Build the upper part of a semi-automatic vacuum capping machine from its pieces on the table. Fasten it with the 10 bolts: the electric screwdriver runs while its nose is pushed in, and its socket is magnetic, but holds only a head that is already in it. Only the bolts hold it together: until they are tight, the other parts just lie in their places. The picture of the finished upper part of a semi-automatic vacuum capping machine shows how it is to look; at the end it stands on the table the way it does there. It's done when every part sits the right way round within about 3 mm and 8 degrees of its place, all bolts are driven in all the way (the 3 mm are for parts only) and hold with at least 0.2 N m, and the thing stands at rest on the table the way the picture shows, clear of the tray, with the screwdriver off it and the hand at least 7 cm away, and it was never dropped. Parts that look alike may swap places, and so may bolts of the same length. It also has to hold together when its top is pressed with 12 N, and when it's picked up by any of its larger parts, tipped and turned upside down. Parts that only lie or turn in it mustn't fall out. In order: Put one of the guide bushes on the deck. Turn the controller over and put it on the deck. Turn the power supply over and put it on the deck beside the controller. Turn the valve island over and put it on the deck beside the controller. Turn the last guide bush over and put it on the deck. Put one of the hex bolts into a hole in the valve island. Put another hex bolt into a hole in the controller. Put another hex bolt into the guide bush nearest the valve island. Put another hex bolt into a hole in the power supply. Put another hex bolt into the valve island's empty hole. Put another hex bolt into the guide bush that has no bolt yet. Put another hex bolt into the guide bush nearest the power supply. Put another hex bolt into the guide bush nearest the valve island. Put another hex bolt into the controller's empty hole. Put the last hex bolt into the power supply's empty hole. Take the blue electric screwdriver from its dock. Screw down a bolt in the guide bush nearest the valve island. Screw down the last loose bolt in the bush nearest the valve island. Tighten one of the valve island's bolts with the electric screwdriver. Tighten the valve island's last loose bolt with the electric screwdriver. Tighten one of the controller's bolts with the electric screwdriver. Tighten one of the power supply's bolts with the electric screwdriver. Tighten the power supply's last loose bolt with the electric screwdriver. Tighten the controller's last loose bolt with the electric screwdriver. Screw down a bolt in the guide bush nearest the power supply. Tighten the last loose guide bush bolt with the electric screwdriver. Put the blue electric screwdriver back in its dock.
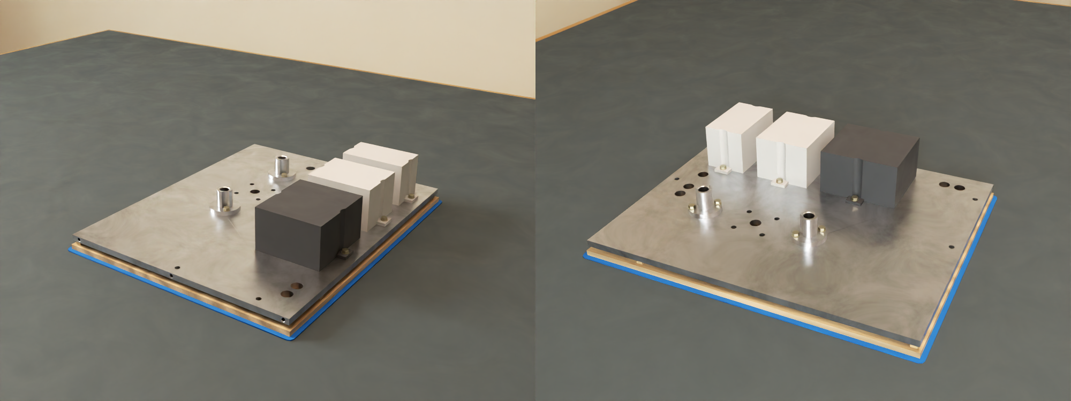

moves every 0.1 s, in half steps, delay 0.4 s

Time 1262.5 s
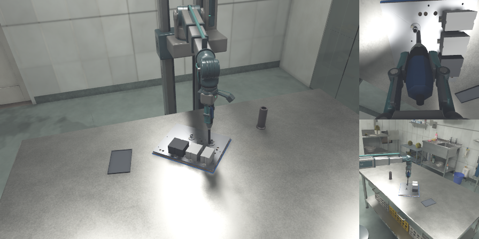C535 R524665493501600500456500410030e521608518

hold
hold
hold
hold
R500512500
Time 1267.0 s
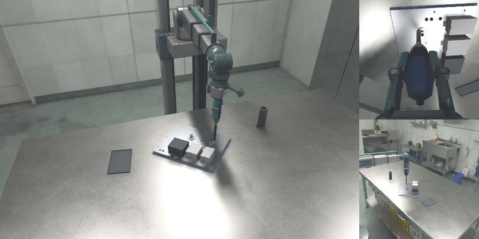C535 R533661496495600498456496410030e531604522

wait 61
R497502499
hold
R496504499
R497502499
hold
hold
hold
hold
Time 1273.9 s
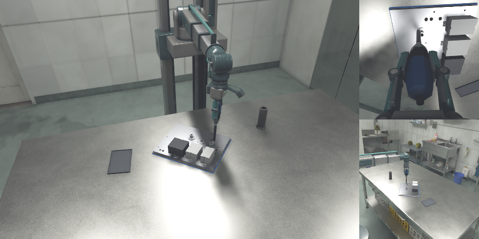C535 R532662496495600498456496410030e530605522

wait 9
R498502501
R498506501
R500510500
R500512500
R500512500
R500514500
R500514500
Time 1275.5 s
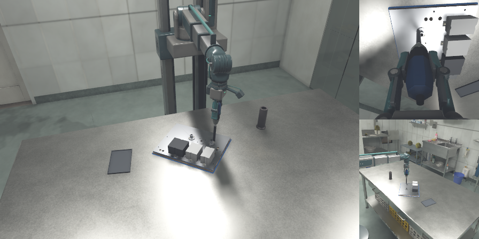C535 R532663496495600498456496410030e530606522

R500512500
R500508500
hold
R500508500
R500510500
